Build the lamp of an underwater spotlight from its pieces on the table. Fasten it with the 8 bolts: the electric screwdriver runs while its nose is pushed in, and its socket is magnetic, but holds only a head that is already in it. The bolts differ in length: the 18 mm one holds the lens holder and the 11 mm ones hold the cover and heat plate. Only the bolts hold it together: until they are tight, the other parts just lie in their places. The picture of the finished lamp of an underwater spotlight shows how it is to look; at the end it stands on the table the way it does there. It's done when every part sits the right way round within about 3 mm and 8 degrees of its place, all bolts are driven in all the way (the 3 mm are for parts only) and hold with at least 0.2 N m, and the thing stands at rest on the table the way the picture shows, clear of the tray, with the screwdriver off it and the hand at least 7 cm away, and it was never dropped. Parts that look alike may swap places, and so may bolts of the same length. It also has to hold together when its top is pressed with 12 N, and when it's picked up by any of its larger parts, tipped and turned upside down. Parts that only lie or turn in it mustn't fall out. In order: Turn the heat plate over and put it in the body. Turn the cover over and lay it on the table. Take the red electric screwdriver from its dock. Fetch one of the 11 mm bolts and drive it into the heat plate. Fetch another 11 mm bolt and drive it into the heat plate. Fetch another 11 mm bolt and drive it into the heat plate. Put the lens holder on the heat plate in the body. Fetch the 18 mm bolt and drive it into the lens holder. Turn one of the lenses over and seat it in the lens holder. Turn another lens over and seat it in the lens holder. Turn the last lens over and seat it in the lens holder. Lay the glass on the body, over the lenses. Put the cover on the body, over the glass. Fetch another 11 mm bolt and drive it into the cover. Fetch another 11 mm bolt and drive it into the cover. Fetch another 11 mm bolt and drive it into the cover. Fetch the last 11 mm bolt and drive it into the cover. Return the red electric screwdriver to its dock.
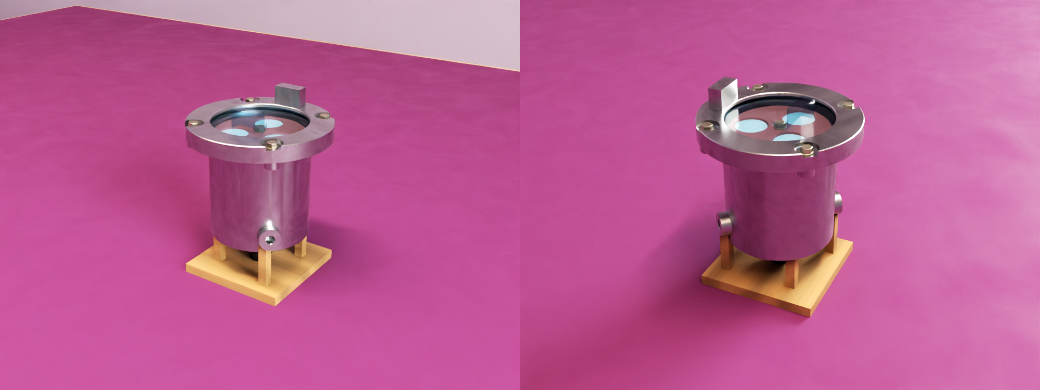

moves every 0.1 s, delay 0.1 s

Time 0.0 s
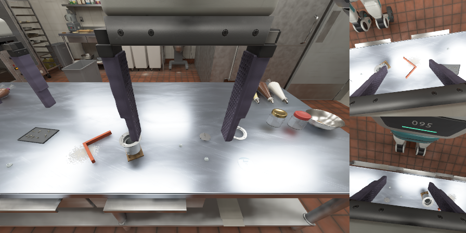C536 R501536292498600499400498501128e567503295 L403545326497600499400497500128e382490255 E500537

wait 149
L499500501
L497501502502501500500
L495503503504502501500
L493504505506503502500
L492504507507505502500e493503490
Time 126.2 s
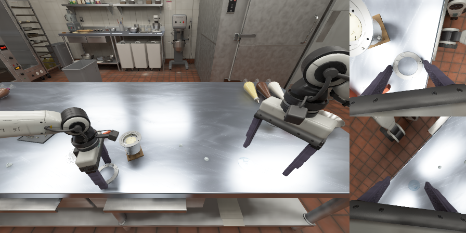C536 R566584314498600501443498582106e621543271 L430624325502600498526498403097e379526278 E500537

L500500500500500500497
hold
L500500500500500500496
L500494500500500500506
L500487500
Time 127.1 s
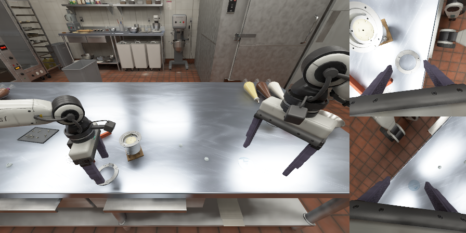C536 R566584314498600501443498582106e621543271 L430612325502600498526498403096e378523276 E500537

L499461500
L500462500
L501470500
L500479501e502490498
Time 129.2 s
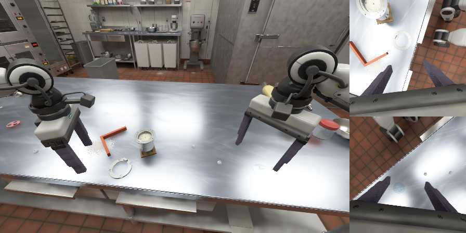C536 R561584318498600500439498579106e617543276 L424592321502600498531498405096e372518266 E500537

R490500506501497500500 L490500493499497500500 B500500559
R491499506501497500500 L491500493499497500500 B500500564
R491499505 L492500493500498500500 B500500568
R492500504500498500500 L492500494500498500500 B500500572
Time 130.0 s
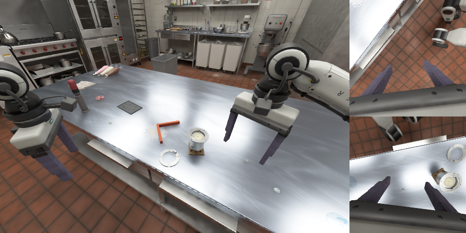C536 R553584322498600500433498575106e611543283 L416592316503600498538497408096e367522258 E500537

R497500501 L497500498500499500500 B500500582
R498500501 L498500498 B500500581
B500500580
R501500500 B500500579
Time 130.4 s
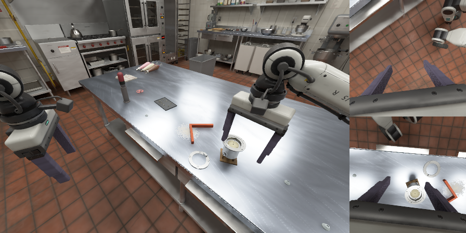C536 R552584323498600501433498574106e610543284 L415592315503600498539497408096e366522256 E500537

R502500499 L501500501 B500500577
R502500498 L503500502500501501500 B500500574
R504500498500501500500 L504500504 B500500571
R506500497500502500500 L505499504499501500500 B500500567
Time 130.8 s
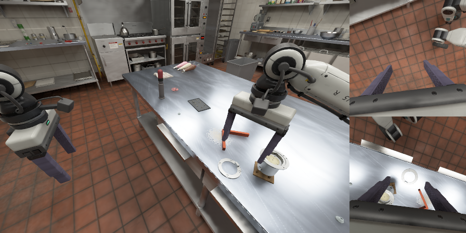C536 R552584323498600501433498574106e610543284 L416592315502600498539498408096e367522257 E500537

R506500497500502500500 L506500504499502500500 B500500562
R507500496500502500500 L507500505500502500500 B500500556
R508500496500502500500 L508500506500502500500 B500500551
R509500495500502500500 L508500507500503500500 B500500545
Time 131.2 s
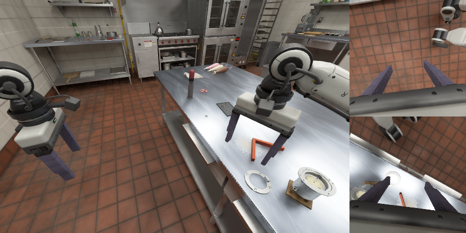C536 R555584321498600501435498576106e612543282 L418592317502600498536497407096e369521260 E500537

R509500495500502500500 L509500507 B500500539
R510500494500503500500 L510500507500502500500 B500500532
R511500494500503500500 L510500508500503500500e508492510 B500500525
R512500494500503500500 L511500508500504500500 B500500518
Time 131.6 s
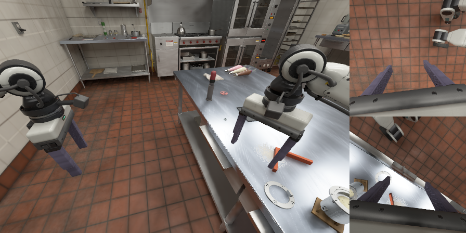C536 R559584319498600501438498578106e615543278 L423592320502600498533497406096e371519265 E500537

R511500493500503500500 L512499508500503500500 B500500510
R511500493500503500500 L512500508500503500500
R511500493500503500500 L511500507501503500500
R508500495500502500500 L509500505501502500500
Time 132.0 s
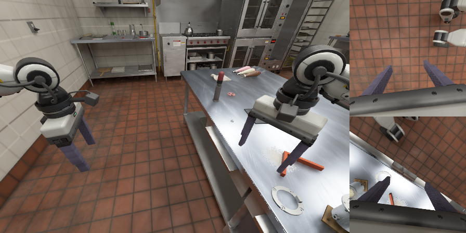C536 R564584316498600501442498581106e619543274 L428592324502600497528497404096e375516270 E500537

R504500497 L504500503500501500500
R501500499499501500500 L501500501
hold
R500500500500500500500 L501500500
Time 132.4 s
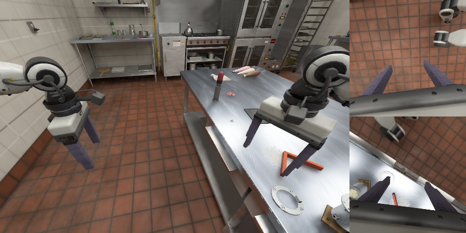C536 R566584314498600501444498583106e621543271 L430592325502600498526497404096e377516272 E500537

hold
hold
hold
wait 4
B504500500
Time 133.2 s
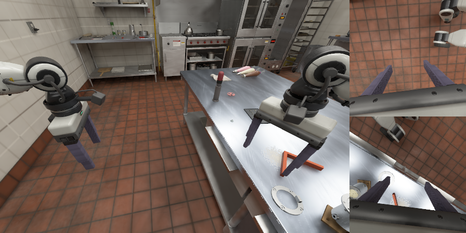C536 R566584314498600501444498583106e621543271 L430592325502600498526497404096e377516272 E500537

B513500500
B523500501
B534500501
R499501501 L499501500 B543500501
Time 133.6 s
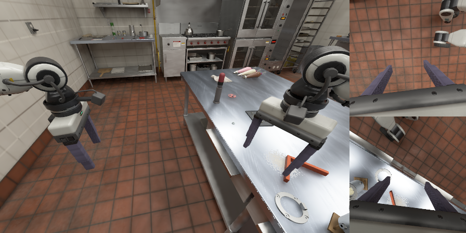C536 R566584314498600501444498583106e621543270 L430592325502600498526497404096e377516270 E500537

B550500502
B556500502
R500500501 B561500502
R500500501 B564500502
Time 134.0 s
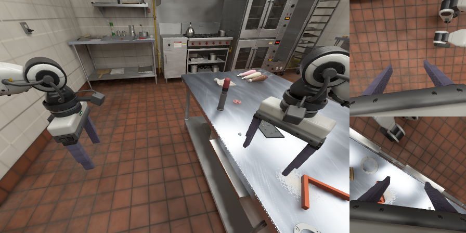C536 R566584314498600501444498583106e621543268 L430592325502600498526497404096e377516268 E500537

B565500502
B565500502
B563500502
B559500502
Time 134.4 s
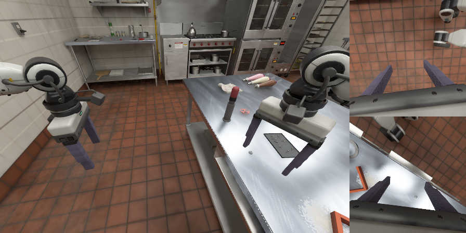C536 R566584314498600501444498583106e621543268 L430592325502600498526497404096e377516268 E500537

B553500501
B546500501
B538500501
B530500501
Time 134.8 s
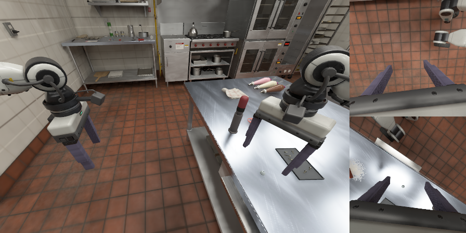C536 R566584314498600501444498583106e621543269 L430592325502600497526497404096e377516269 E500537

B520501501
L500499500 B509500501
R499499499 L499499498 B502500507
R494499503500498500500 L494499494500498500500 B499500523
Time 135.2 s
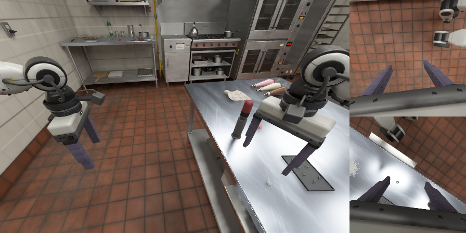C536 R566584314498600501444499583106e621543271 L430592325502600497526497404096e377516272 E500537

R484500510500495500500 L483500490500495500500 B499500540
R478500513500494500500 L477501486500494500500 B500500549
R483500510500496500500 L483500488500496500500 B501500546
R495500503 L495500496 B501500534
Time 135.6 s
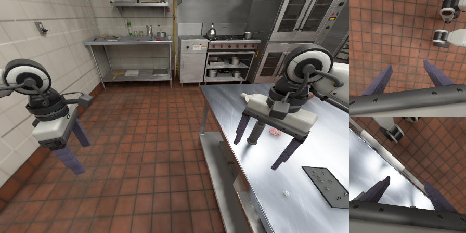C536 R559584319498600500438499579106e618544275 L423592320502600498533497405096e374518268 E500537

R510500495501502500500 L509499506500502500500 B501500516
R519500489501505500500 L520499513500505500500
R520501488500506500500 L521500513500505501500
R514501492500504500500 L514501509500504500500
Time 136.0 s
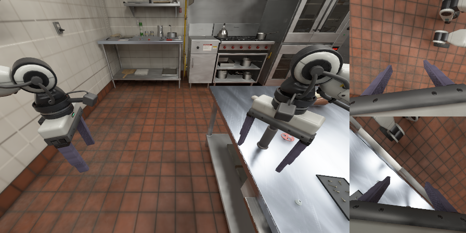C536 R564584316498600501442498581106e618544275 L427591324502600498529497404096e374517268 E500537

R506499496 L506500504
R501499498 L502500502
L501500501
L500500500
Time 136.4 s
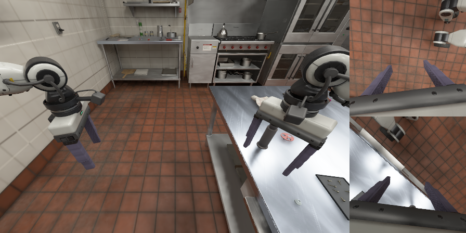C536 R566584314498600501443498582106e621543271 L430592325502600498526497404096e377517272 E500537

hold
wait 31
R501498501500500500460
R504492504500501500460e501491500
R508485509500502500460e501483499
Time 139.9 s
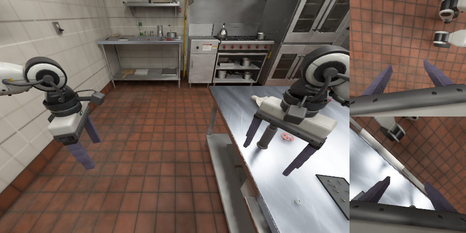C536 R567584314498600501443498582106e621543271 L430592325502600498526497404096e377517272 E500537

R513476515500503500500e501476499
R518472521500504500460e499470500 Le500500500
R522472526500505500474e497470501
R525472531500505500500e494472502
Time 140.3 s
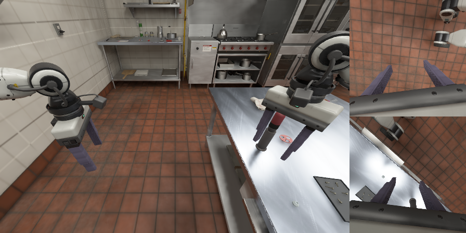C536 R572577321498600501447498585066e621535272 L430594325502600498526497403096e376518272 E500537

R527478533501506500500e492472503
R530487535501506499500e491479505
R531494537501506499500
R531500538501506499500
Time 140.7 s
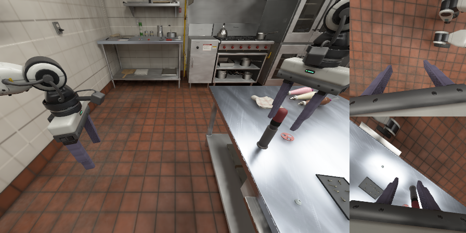C536 R584565335498600501455499589056e617522273 L430591325502600498526497404096e376517272 E500537

R531503538501506499500
R529503536501506499500
R524507531500505499500
R518513525500503499500
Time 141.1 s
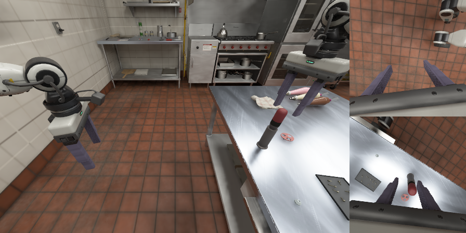C536 R598564351498600501463498593056e610520281 L430592325502600498526497404096e376517272 E500537

R513522517501502499500
R508528510
R504528505
R501525502
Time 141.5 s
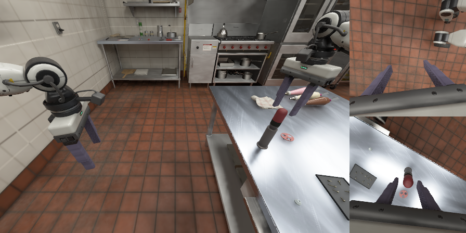C536 R604573359498600501467499594056e605523286 L430592325502600498526497404096e376517272 E500537

R500522501
R500519501
R500515500
R500511500
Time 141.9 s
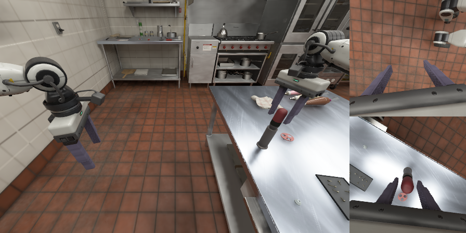C536 R604583359498600501466498594056e607528286 L430592325502600498526497404096e376517272 E500537

R500510500
R500510500
R500510500
R500509500
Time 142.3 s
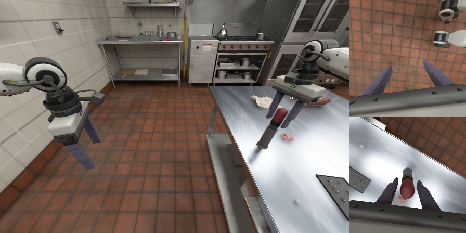C536 R604587359498600501467498594056e608530286 L430592325502600498526497404096e376517272 E500537

R501509500
R501509500
R500508500
R500506500
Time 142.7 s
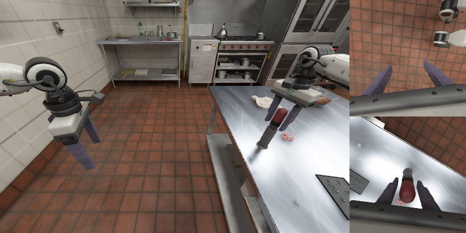C536 R604592359498600501467498594056e608532285 L430592325502600498526497404096e376517272 E500537

R500503500
hold
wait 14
R500500499500500500460
R500501499500500500460
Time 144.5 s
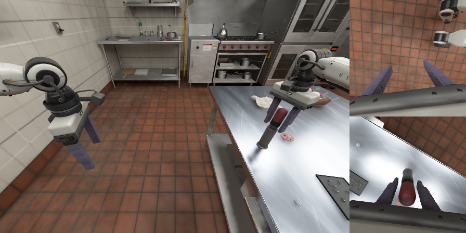C536 R604593359498600501467498594056e608532285 L430592325502600498526497404096e376517272 E500537

R500501499500500500460
R500501499500500500460
R500500499500500500490
R500500499500500500490
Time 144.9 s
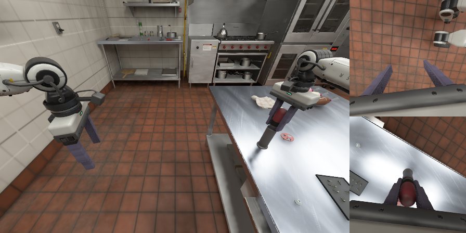C536 R604593359499600502467498594036e609532285 L430592325502600498526497404096e376517272 E500537

R500500499500500500490
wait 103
R500497499
R500491499
R500481500
